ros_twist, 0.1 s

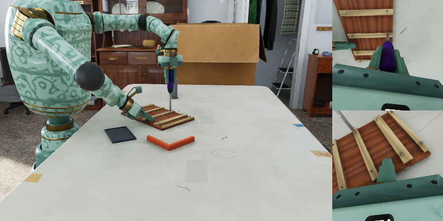R 445 -11 24, 69 41 -60, 51 -86 0, 0. L 516 134 169, 0 0 -100, 82 58 0, 27. Base. Camera 684 -1241 458, -13 94 -30, 99 13 -1

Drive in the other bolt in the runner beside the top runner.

right_twist: {linear: {x: 0.000, y: 0.000, z: 0.000}, angular: {x: 0.00, y: 0.00, z: 0.00}}
right_gripper: {position: 0.000}
left_twist: {linear: {x: 0.008, y: -0.003, z: 0.057}, angular: {x: 0.00, y: 0.00, z: 0.00}}
left_gripper: {position: 0.000}
cmd_vel: {linear: {x: 0.000, y: 0.000}, angular: {z: 0.00}}
